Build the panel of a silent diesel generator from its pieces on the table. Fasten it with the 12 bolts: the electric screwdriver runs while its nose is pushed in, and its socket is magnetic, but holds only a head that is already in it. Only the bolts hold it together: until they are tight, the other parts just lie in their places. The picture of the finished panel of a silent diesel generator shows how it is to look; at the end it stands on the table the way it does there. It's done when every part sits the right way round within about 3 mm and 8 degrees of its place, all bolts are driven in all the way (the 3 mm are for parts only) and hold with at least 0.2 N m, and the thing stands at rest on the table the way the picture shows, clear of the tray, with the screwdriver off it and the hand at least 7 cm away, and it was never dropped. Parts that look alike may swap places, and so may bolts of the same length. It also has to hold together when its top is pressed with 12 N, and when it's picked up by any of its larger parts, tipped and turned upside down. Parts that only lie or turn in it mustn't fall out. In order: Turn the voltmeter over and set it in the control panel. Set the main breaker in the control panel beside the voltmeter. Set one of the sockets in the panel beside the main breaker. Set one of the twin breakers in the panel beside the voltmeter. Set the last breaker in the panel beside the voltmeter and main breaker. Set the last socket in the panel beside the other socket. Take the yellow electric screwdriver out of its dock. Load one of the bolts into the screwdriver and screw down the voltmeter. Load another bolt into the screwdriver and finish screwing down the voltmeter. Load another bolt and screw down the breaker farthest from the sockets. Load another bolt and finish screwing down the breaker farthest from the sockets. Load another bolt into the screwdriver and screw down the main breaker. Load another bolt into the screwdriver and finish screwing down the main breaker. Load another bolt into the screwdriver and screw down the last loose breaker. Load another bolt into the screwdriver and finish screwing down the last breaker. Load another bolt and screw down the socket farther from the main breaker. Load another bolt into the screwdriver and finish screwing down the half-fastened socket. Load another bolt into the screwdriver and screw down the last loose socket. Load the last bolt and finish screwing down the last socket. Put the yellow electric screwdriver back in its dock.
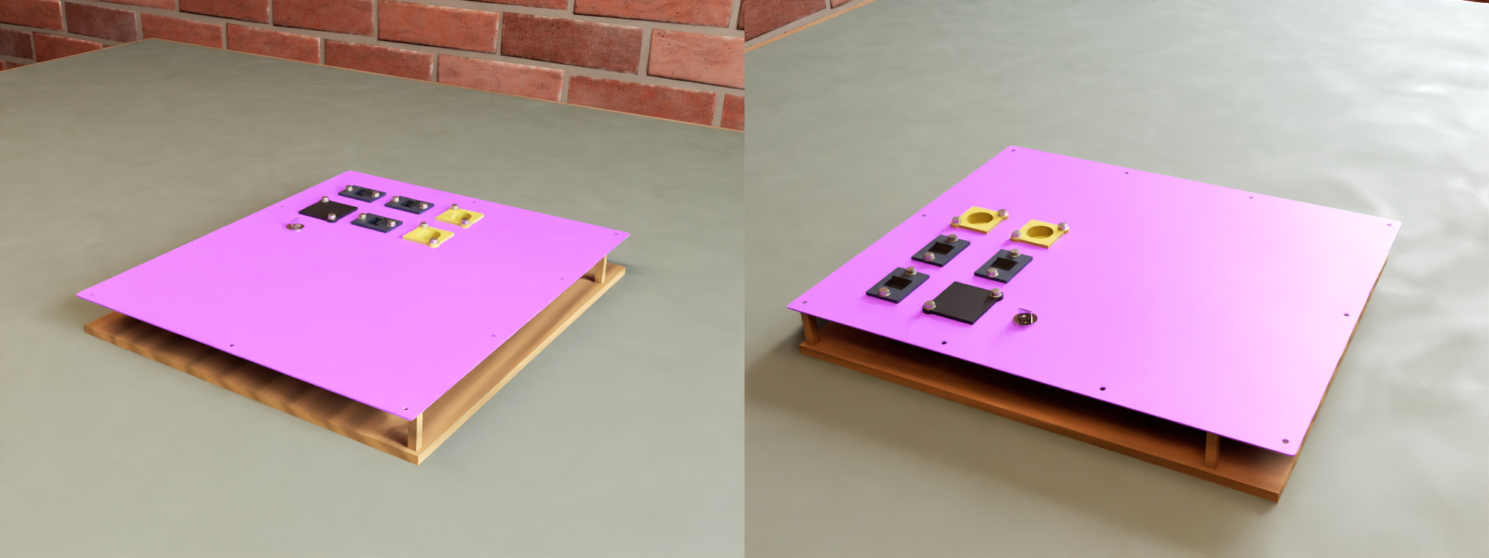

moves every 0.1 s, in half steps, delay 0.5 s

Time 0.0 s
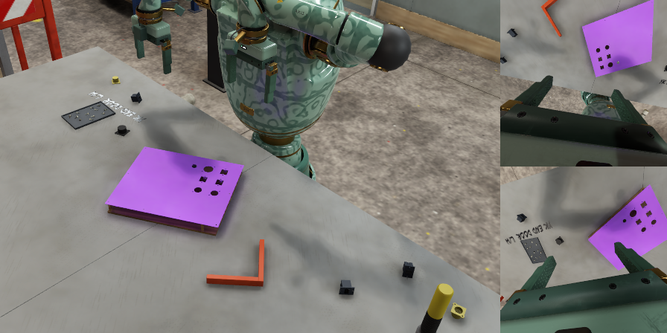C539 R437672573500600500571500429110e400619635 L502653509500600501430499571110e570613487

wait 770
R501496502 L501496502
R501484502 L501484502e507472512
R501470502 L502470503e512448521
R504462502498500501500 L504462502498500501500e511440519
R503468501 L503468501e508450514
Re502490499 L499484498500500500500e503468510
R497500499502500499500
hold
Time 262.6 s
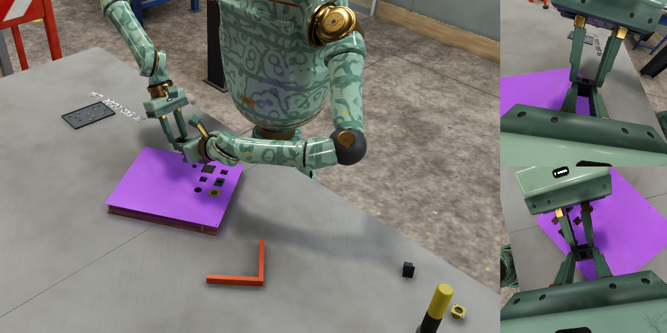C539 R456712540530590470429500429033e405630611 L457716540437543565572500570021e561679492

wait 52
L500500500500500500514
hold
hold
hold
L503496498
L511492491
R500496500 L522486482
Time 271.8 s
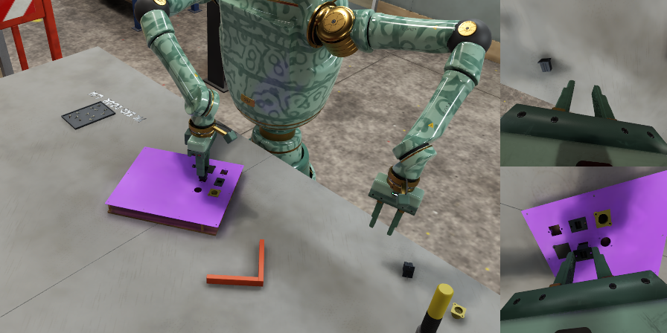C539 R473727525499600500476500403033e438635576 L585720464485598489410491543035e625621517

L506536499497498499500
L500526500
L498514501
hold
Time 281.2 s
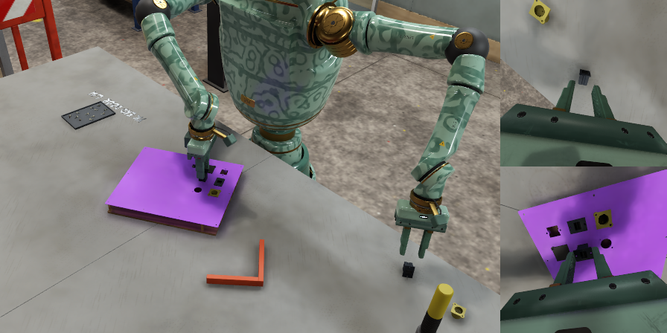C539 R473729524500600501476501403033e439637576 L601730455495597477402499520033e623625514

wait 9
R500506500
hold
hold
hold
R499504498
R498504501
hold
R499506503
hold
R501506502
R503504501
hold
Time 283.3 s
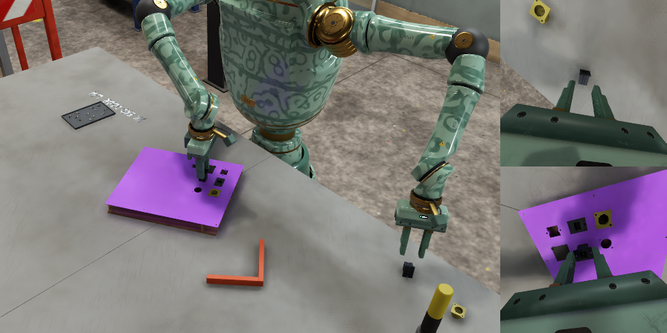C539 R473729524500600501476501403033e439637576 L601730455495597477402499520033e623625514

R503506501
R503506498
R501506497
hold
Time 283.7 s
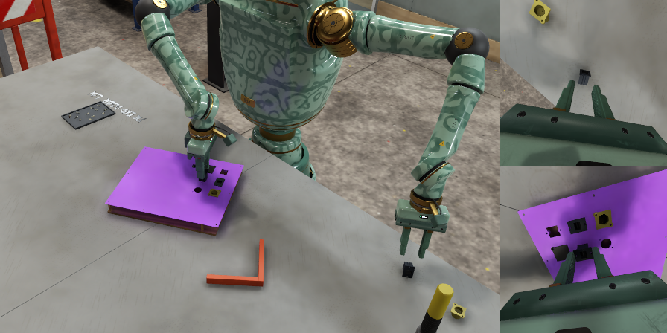C539 R473729524500600500475500403033e439637576 L601730455495597477402499520033e623625514

R499504498
R496504498
R495506499
hold
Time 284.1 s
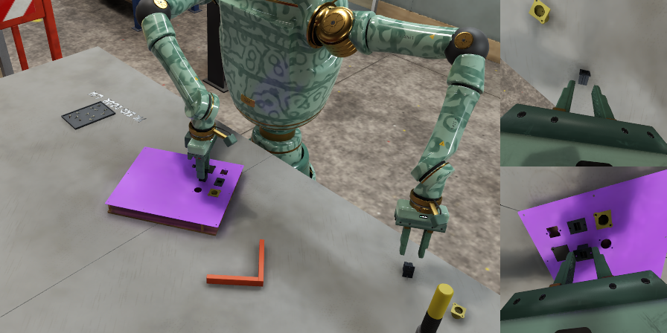C539 R474729524499600501475501403033e439637575 L601730455495597477402499520033e623625514

R495504503
R493504504
R494506506
R498506508
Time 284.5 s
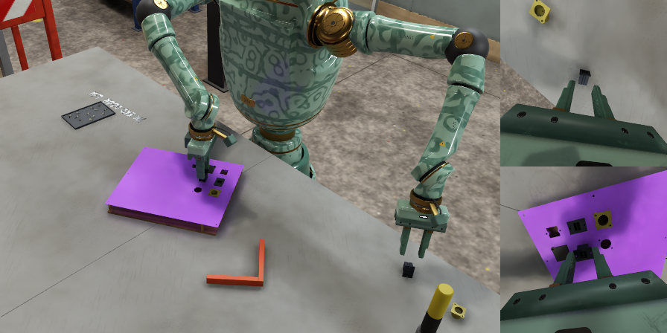C539 R473729524500600501476501403033e439637575 L601730455495597477402499520033e623625514

R502506508
hold
R506506506
R508506505
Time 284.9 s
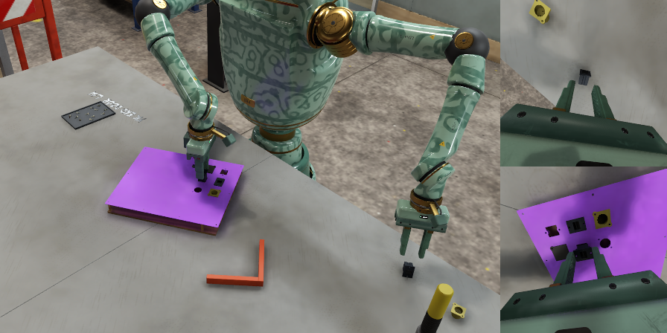C539 R473729524500600500476500403033e438637576 L601730455495597477402499520033e623625514

R508506502
R507504500
R506506499
R505506497
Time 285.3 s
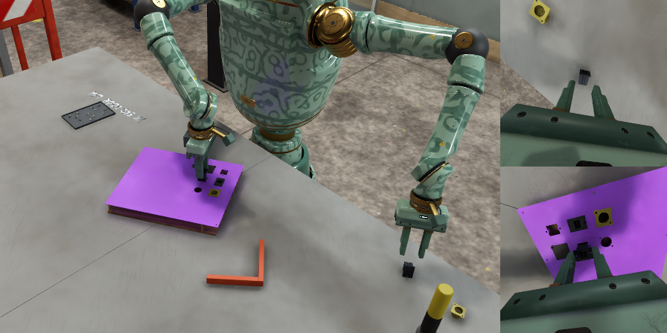C539 R473729525500600500475500403033e438637576 L601730455495597477402499520033e623625514

hold
R504504495
R505504492
R506504490
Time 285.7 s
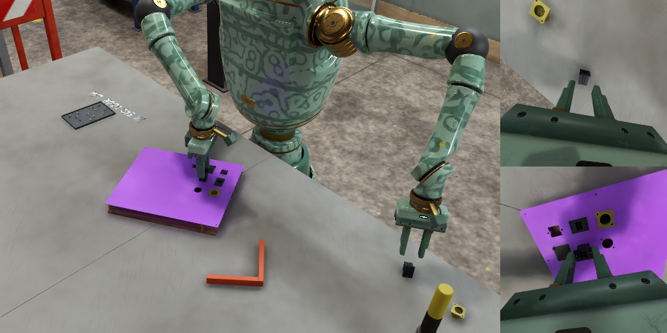C539 R474729525499600501475501403033e439637576 L601730455495597477402499520033e623625514

R506506490
R505504492
R504502495
R503502498
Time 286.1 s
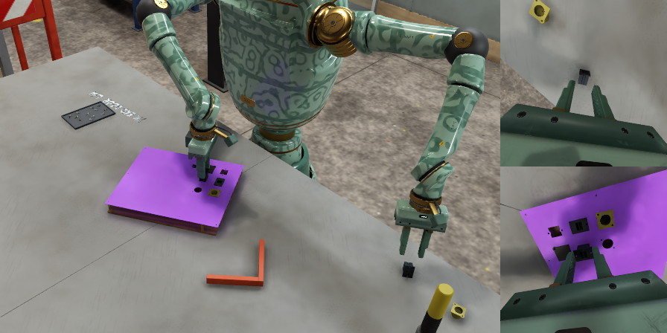C539 R474729525499600502475502403033e439637575 L601730455495597477402499520033e623625514

R503502501500498500500
R503502501
R503504501501500502500
R501504502
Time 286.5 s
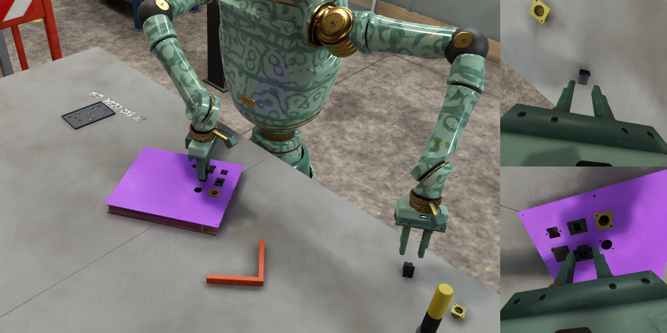C539 R474730524499600502475502403033e440638575 L601730455495597477402499520033e623625514

hold
R501502502
R500504500
R500504500
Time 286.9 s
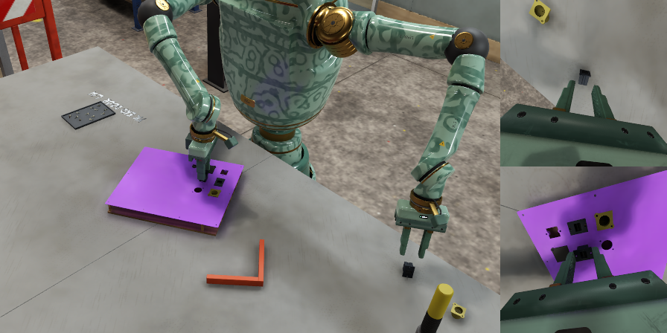C539 R474730524498600503476502403033e440638575 L601730455495597477402499520033e623625514

R500504500
R500506500
R500506500
R501506502
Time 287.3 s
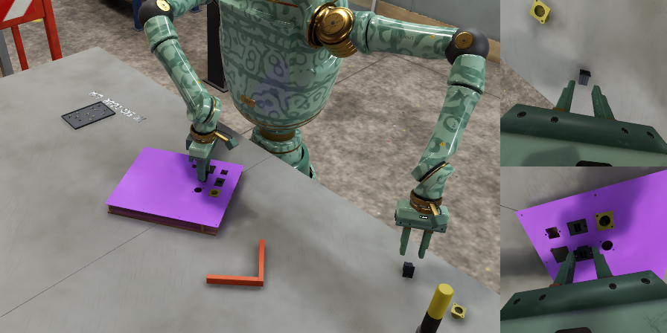C539 R474731524498600502476502403033e441638574 L601730455495597477402499520033e623625514

R501506502
R501504502
R500504500
R500506500
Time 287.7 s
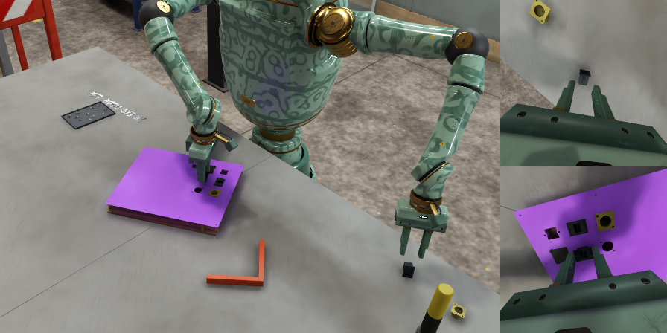C539 R474732524498600503476502403033e441639574 L601730455495597477402499520033e623625514

R500506500
R501504502
R501504502
R500506500
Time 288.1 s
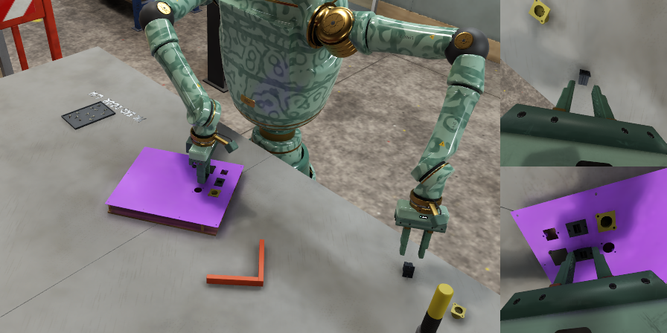C539 R474733524498600502476502403033e441640574 L601730455495597477402499520033e623625514

R500506500501500502500
hold
R501508502500500500500
hold
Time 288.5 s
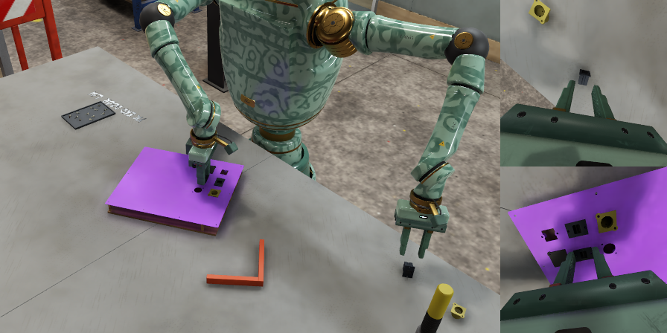C539 R474734524498600503476502403033e441641574 L601730455495597477402499520033e623625514

R499506503500500500500
R498504501500500500500
hold
R500500500500500500500
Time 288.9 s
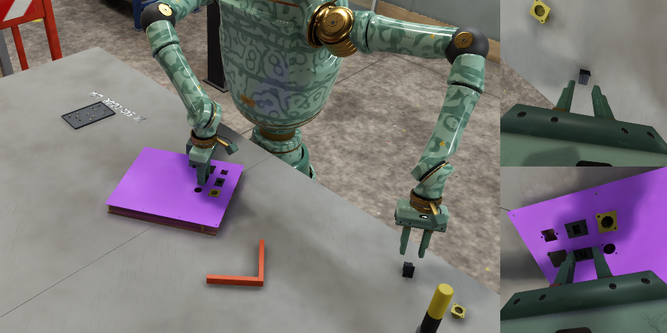C539 R474734524497600502476502403033e442641574 L601730455495597477402499520033e623625514

hold
hold
hold
hold
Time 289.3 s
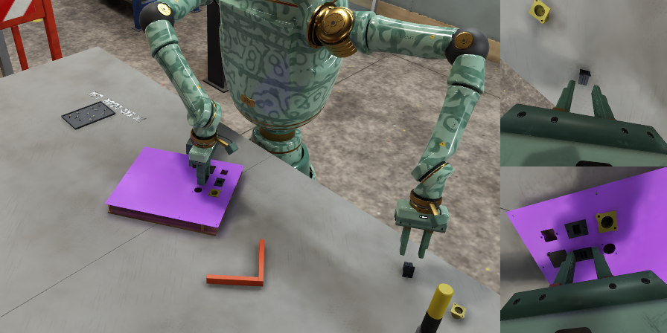C539 R474735524497600501476500403033e441641574 L601730455495597477402499520033e623625514

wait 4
R500498500
hold
R500496500e495506503
hold
hold
R500500500500500500514
R498500501500500500503
hold
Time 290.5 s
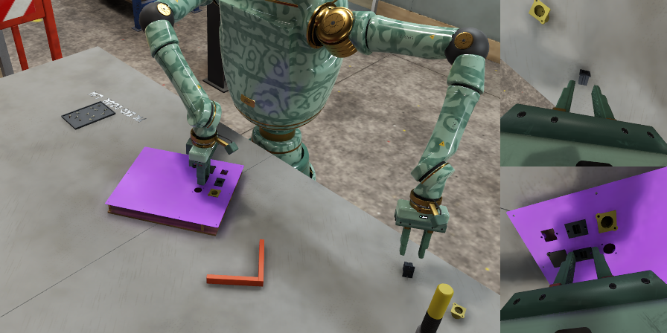C539 R474734524497600501476501403033e441641574 L601730455495597477402499520033e623625514

hold
hold
hold
hold
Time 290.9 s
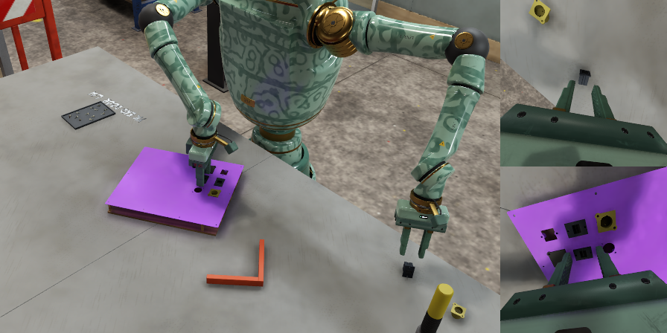C539 R474734524497600501476501403045e441642575 L601730455495597477402499520033e623625514

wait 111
L500500500
R500492500 L500506500
R502482499e493496504 L499516498
R503470501 L499526494
R501462502e489484504 L498534492
R500458500 L500532493
R500462500 L500524496
R500474500 L498516497
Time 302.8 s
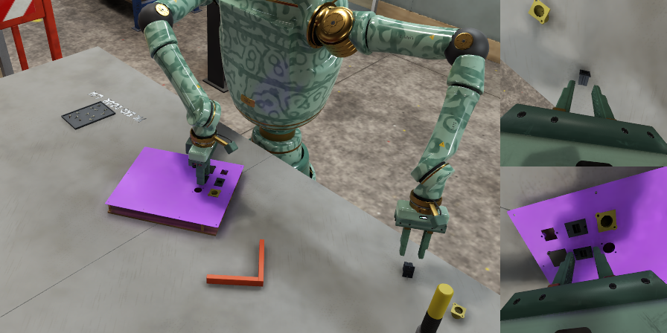C539 R473734524497600501476501403036e440641575 L601731455495597477402499520033e623625514

R500486500 L499512498
R500494500
hold
R498498501
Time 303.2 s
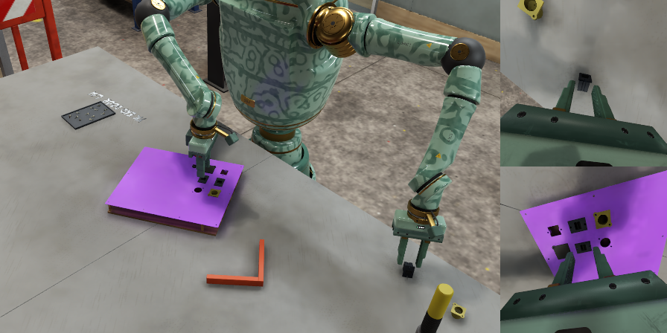C539 R474726524497600501476500403036e438638576 L601738453495597477402499520033e621630510

hold
hold
hold
hold
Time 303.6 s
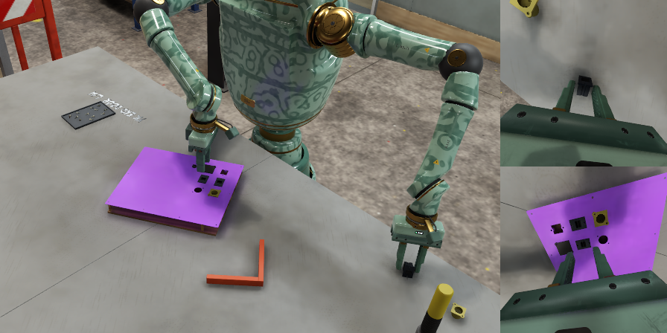C539 R474722524497600501476501403036e438635576 L601741452495597477402499520033e620631508

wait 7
L500500500500500500467
hold
hold
hold
hold
hold
hold
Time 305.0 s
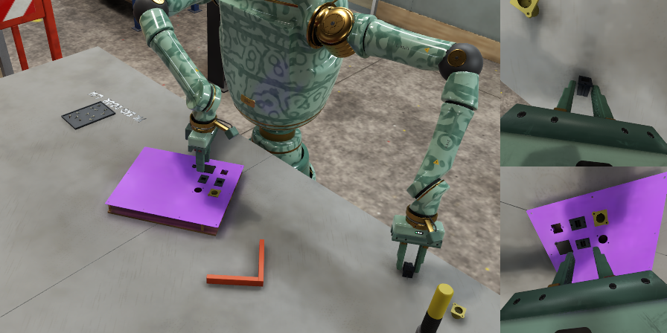C539 R474722524497600501476501403036e438635576 L601741452495597477402499520018e620631508

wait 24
R499498503500504500500 L500494500
R498494504497510499500 L500484500
R493488509495520496505 L498470501
R486482515494536494500 L498452504
R479478519493550492500 L492444507501504502500
R477474523493562488500 L485448509504508502500
R475470524494568485500 L473458516504512502500
R471468526494570482500 L454468528507520503500
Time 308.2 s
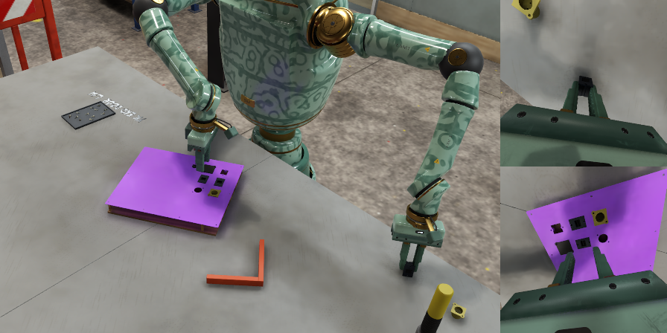C539 R473722524498600501472500404036e437635577 L601739452495597477402499520018e620631509

R471466526494570482500 L436476541510528506500
R473466525498570480500 L424484548512536509500e505504504
R473468525499570479505 L417492552513540511500
R473468525501568478500 L412496552513540511500
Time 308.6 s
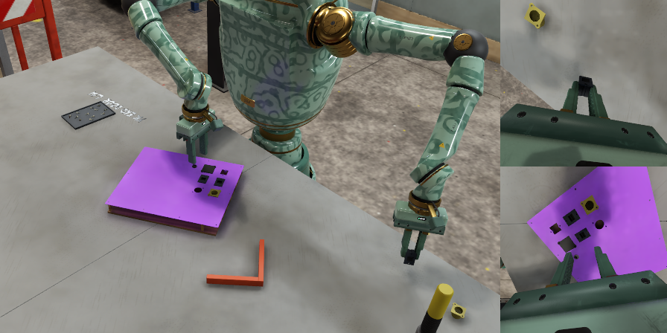C539 R469717528503600495440498420041e427632583 L599729453493597478403499523018e623625513

R471468526503568477500 L410496552512540512500
R473468525505568476500 L410496549508540514500
R475470524503566475500 L410494552509540515500
R472470524505566474500 L409492554509540515500
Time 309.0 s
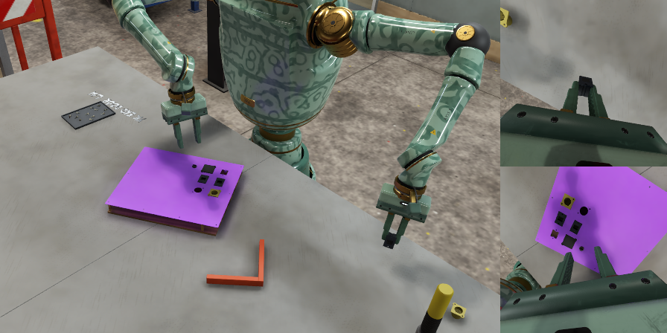C539 R463710533512598487408506461041e415631595 L586723461486598487409493542018e624623516

R472472524507562473500 L407492555508540516500
R479480519506552475500 L409494554505538520500
R489494513505540481500 L412494555506538522500
R498510504504526488500 L415490553504538523500
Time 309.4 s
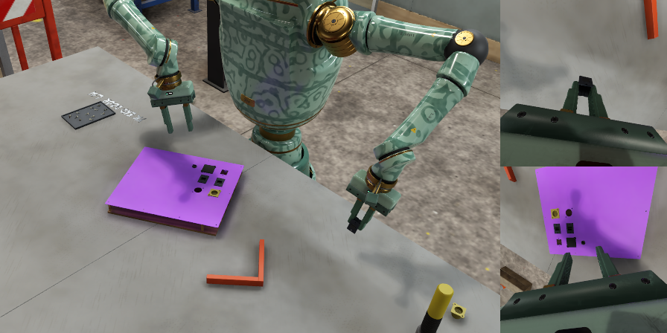C539 R457703539520596480403523512046e407632608 L567722473476597500427482566018e622626513

R505524497503514493500 L415490553503536521500
R511532491501506497500 L413492554502536522500
R511532491 L412492552501536525500
R509524495500500500500 L411490551502534527500
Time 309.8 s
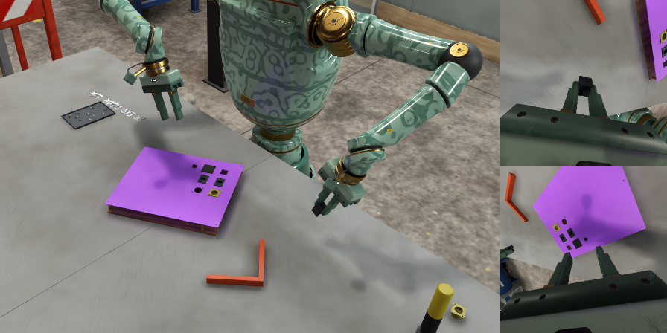C539 R452697544528592473425539553046e401635621 L547721485466593514453470583018e619631507

R505514497 L411490551500532528500
L415492548499532529500
L415490548499532529500e449540472
L414486551500530531500
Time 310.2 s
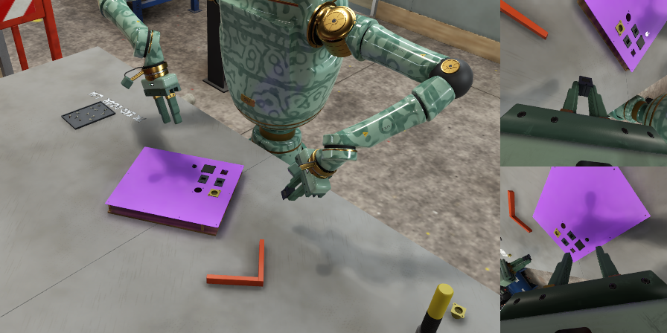C539 R452702543530591471436542564046e401640622 L528719496458586528483462591018e613639501

L414486551498530532500
R501500502 L417490552496528533500
L417490552496526533500
L418488549495524535500e437548491
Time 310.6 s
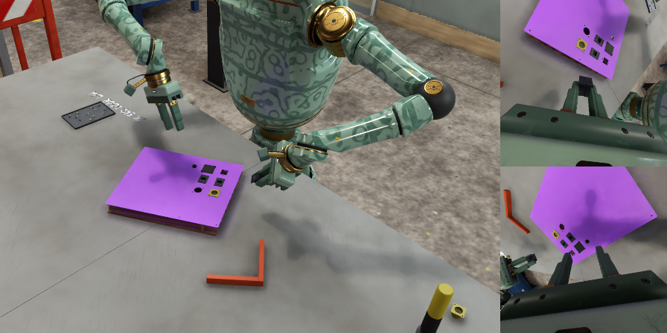C539 R453705542530591471436542564046e401642620 L509718507450576540515462591018e604648494

L418488546495524535500
L417486545495524535500
L422490544494520534500
L430498542496514528500
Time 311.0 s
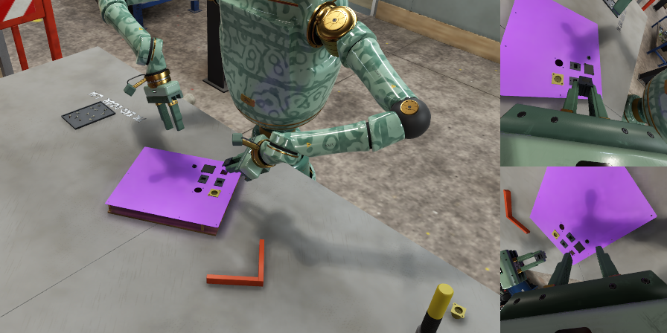C539 R453705542530591471436542564046e401642620 L491715518444565552544471585018e591658490

L444506538498508520500
L458514535499504510500
L470516527e468514505
L481512518
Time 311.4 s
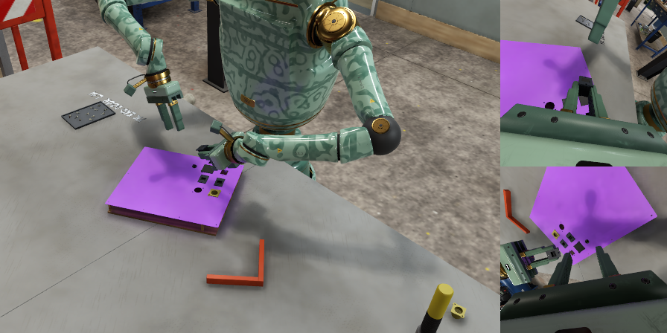C539 R453705542530591471436542564046e401642620 L472713529440551561565487575018e576669489

L492508510
hold
L501500502
hold
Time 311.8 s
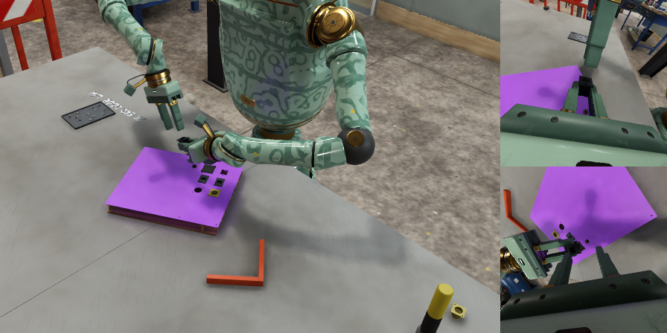C539 R453705542530591471436542564046e401642620 L459714537438543565572500569018e564679492

hold
hold
hold
hold
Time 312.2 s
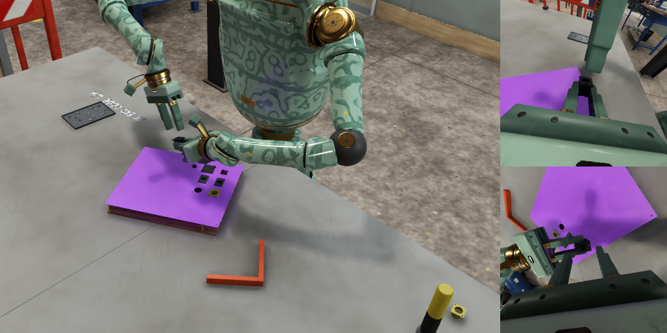C539 R453705542530591471436542564046e401642620 L457716540437543565572500569018e561680492

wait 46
R502502499
R502510496
R505518492500500500503
R507522491
R508522490500500500495
R505516492
R504510495
R502506499
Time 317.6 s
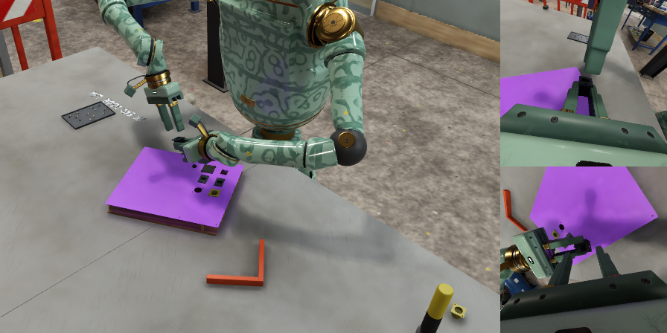C539 R453706542530591471436542564046e401643619 L457716540437543565572500569018e561680492

hold
hold
hold
hold
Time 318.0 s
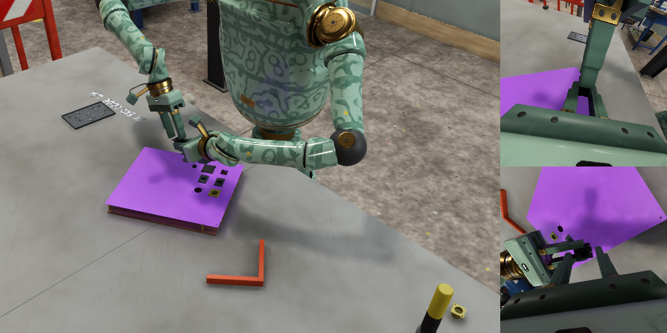C539 R455711540530591471436542564044e402645617 L457716540437543565572500569018e561680492

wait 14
R503498501500500500460
R503498501500500500460
R500500500500500500468
hold
hold
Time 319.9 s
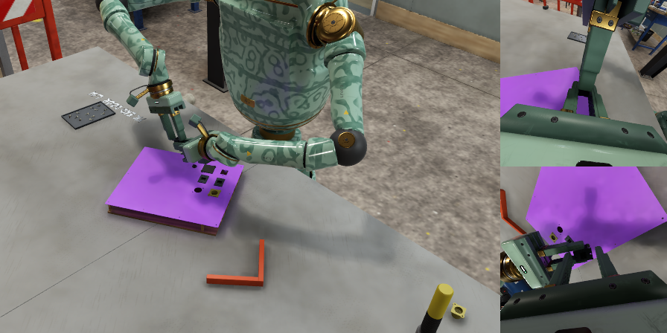C539 R455712540530591471436542564044e403646617 L457716540437543565572500569018e561680492

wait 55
L501500502498500501515
L501500502498500501514
L500498500500500500500
L500498500
L503498498
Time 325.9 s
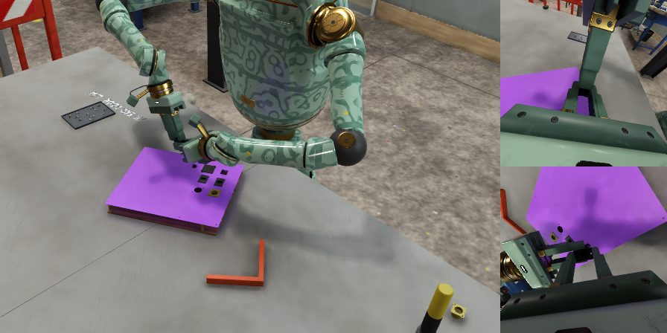C539 R455712540530591471436542564033e403646617 L457716540437543565572499569018e561680492

L509494492
R499494503 L519488482
R499486505 L530480473
R498478508498498501500 L539478463
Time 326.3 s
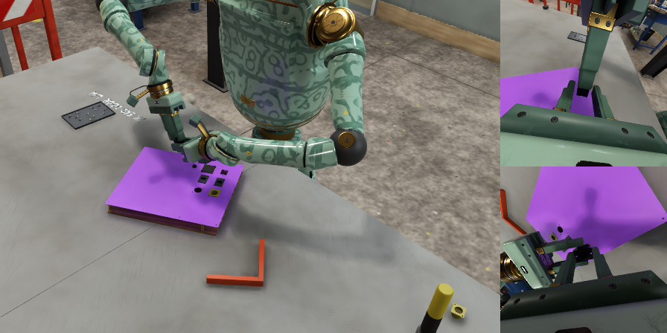C539 R455712540530591471436542564033e403646617 L457716540437543565572500569032e561680492

R499472510499490505500 L546480456
R509478507497476511500 L552480450
R523494500495458519500e513470467 L558484442
R535506493494444525500 L564488436
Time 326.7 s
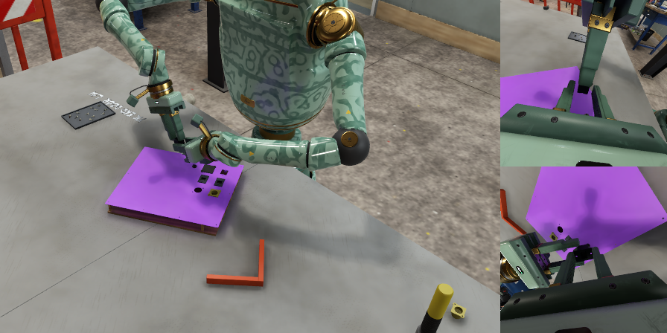C539 R455712540530591471436542564033e403646617 L458715539437543565572500569032e564679492

R539512488493436527500 L565490433
R541516487493432527500 L563492437e547468500
R542514489495430526500 L558490445
R542514492495432524500 L550488451
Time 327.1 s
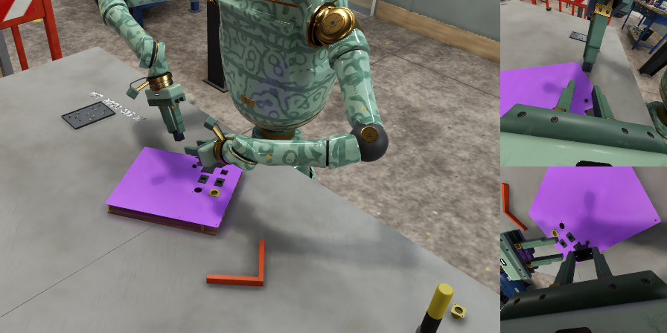C539 R455707541529591471431541560033e402642617 L467711530437543565572500570032e574674491

R543514491497432523500 L541490459
R542516489499430522500 L531494470
R542514489501430521500 L519496482
R543514491501428518500 L510498489
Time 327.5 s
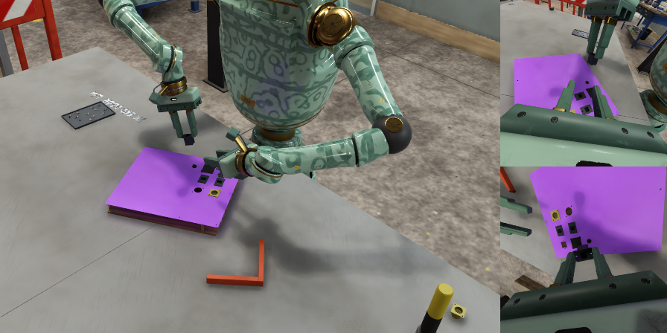C539 R463709539522595479404525515033e408637605 L482708514437543565572500570032e586667491

R543516491503428517500
R542514489505430516500
R541512490506432515500
R537512492506438510500
